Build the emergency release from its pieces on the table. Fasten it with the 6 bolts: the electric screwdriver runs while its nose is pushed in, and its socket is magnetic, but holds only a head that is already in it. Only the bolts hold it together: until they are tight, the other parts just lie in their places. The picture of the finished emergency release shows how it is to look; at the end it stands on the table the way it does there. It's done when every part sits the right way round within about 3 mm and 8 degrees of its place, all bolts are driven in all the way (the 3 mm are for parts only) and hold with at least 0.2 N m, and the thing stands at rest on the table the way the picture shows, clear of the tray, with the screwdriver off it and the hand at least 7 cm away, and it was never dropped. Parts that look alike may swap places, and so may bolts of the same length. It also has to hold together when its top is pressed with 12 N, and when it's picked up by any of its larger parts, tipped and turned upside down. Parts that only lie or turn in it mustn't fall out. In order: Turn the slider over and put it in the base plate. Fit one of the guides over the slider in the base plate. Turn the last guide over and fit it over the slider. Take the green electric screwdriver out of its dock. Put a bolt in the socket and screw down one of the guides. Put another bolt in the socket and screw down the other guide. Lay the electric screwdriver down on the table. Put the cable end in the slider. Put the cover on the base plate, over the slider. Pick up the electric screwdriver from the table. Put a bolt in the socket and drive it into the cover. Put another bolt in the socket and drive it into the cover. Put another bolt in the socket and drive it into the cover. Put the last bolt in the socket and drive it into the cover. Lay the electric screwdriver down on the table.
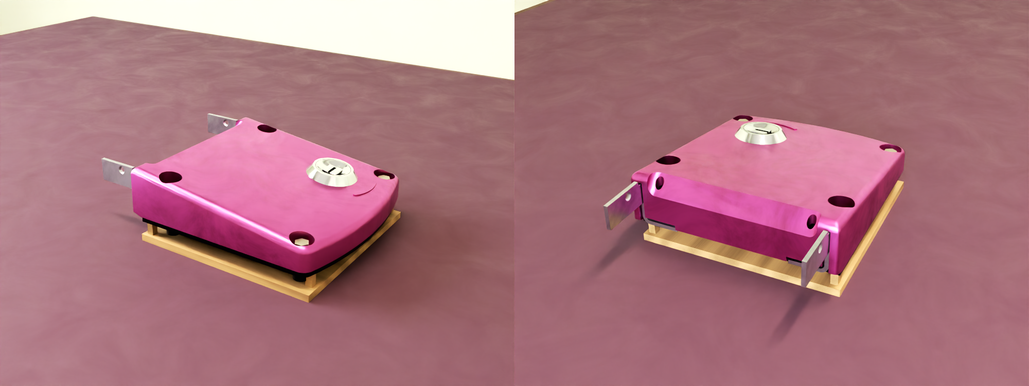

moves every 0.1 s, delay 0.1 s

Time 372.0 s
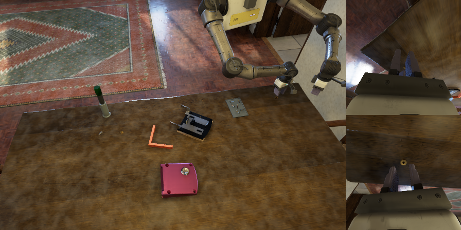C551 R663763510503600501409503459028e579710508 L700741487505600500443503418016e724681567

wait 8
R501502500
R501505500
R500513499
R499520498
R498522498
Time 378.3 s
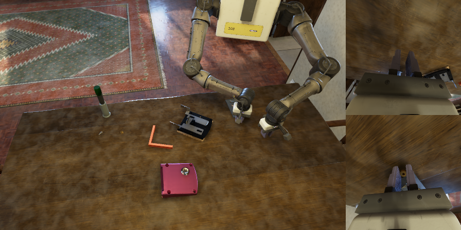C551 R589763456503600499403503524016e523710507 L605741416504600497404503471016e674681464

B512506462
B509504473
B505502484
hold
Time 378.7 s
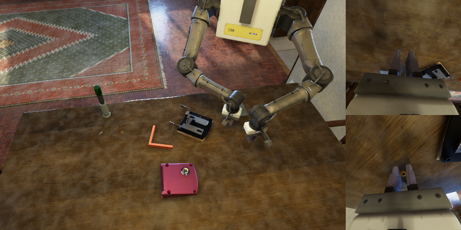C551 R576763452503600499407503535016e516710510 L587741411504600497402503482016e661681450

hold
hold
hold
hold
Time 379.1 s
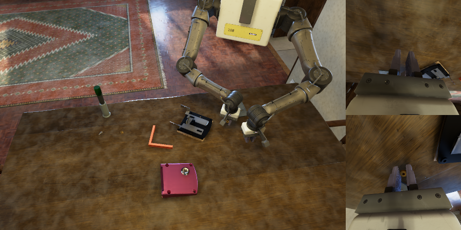C551 R575763452503600499407503536016e516710511 L586741411504600497401503483016e660681449

hold
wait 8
R499499500
R497497501
R491492503500501500500
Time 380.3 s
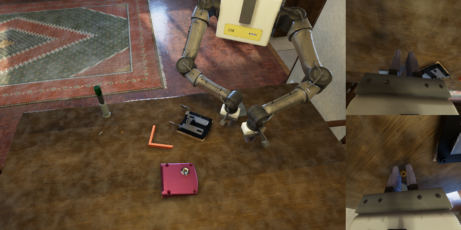C551 R575763452503600499407503536016e515709511 L585741411504600497401503483016e660681449

R482485506500503500500
R471479510500505500500
R461476513500506500500
R454479514501506500500
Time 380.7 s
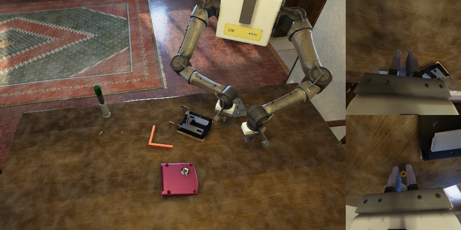C551 R566756455503600498409503541016e508708513 L585741411504600497401503483016e660681449

R451485513501507500500
R451492513500507500500
R451497514500507500500
R452504514501507500500
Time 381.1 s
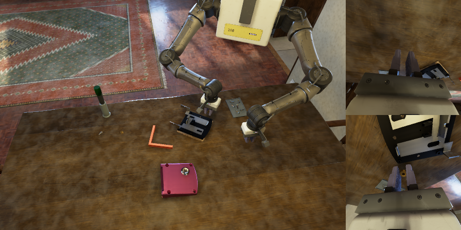C551 R546750461503600498413503550016e492705522 L585741411504600497401503483016e660681449

R454510514501507500500
R460518512500506500500
R469524510500504500500
R480526506500503500500
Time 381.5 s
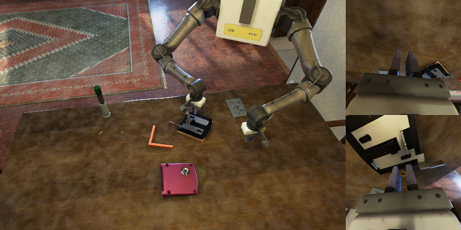C551 R528756466503600499418503557016e481705534 L585741411503600497401503483016e660681449

R491524502
R498517500
R500510500
R500504499
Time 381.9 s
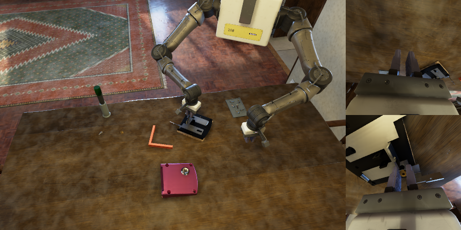C551 R524764467503600499419503559016e480707538 L586741411504600497401503483016e660681449

hold
hold
hold
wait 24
R501501499501500498500
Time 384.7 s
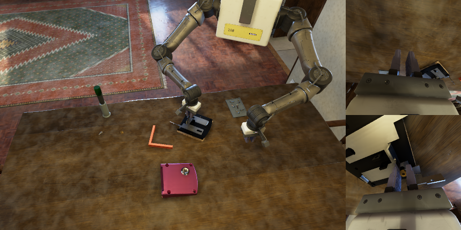C551 R524765467503600499419503559016e481708538 L585741411504600497401503483016e660681449

R501503498502500497500
R501504498503500496500
R501504499503500497500
R500502500502500499500
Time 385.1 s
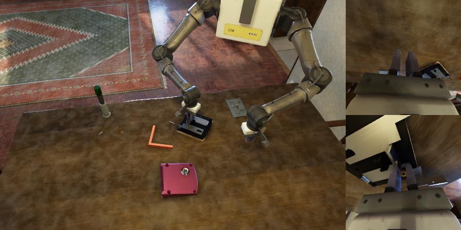C551 R524766466507600502419505559016e481708537 L585741411504600497401503483016e660681449

R500501500
R499500500501500500500
hold
R500500500
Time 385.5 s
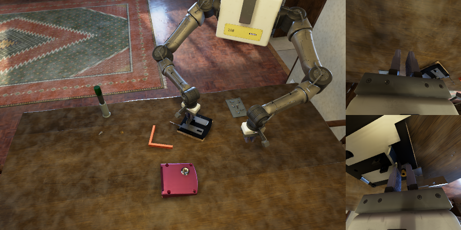C551 R524766467508600504420504559016e482708537 L585741411504600497401503483016e660681449

hold
R501502499
R500502498
R500502498
R499501498
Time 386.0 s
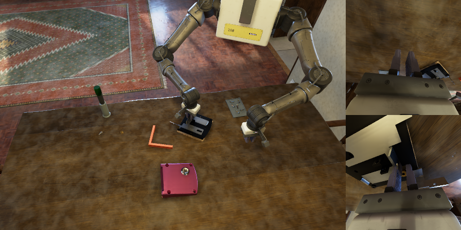C551 R524767466508600504420504559016e482708536 L585741411504600497401503483016e660681449

hold
R499501499
R500501499498500500500
R500501500497500501500
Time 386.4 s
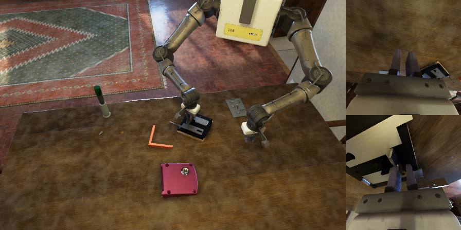C551 R524767466508600504419504559016e483708536 L585741411504600497401503483016e660681449

R500501502497500502500
R501501503497500502500
R500501503496500502500
R500502503497500501500
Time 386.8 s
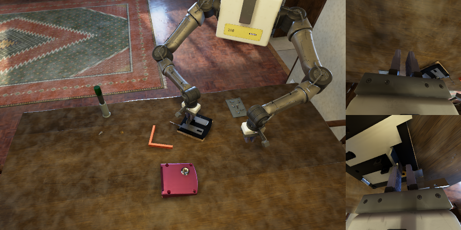C551 R524767466505600498419505559016e482709537 L585741411504600497401503483016e660681449

hold
R500502501
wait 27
R500500500
R500497500
R500494499
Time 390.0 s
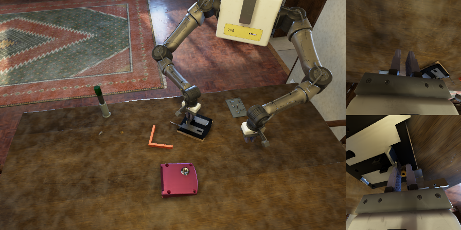C551 R524767466505600496419506559016e481709538 L585741411504600497401503483016e660681449

R500492499
R500494499
hold
hold
